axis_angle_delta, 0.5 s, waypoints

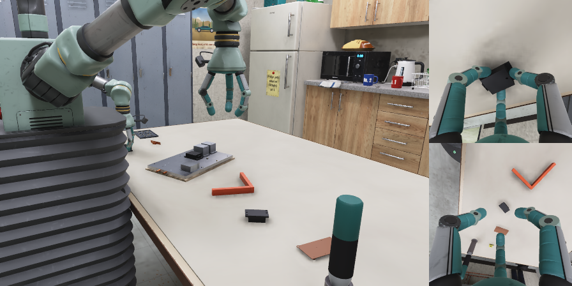R 416 -300 284, 0 0 -100, 98 -19 0, 58, tips 0 -37 147, 32 19 147, -32 19 146. L 328 384 21, 0 0 -100, 17 -99 0, 39, tips 0 27 146, 25 -13 146, -25 -13 146. Base. Camera -10 -979 421, 48 83 -27, 87 -50 1

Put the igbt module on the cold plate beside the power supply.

right position: 0.0 0.0 0.0; gripper: 5.8; thumb: 0.0 0.1 0.0; index: 0.0 0.0 0.0; middle: -0.1 0.0 0.0
left position: 0.6 -1.8 3.9; rotation: 0.00 0.00 1.00 11.2; gripper: 2.4; thumb: 0.0 -1.3 -0.5; index: -1.8 0.9 -0.8; middle: 1.8 0.9 -0.8
base: 0.0 0.0 0.0
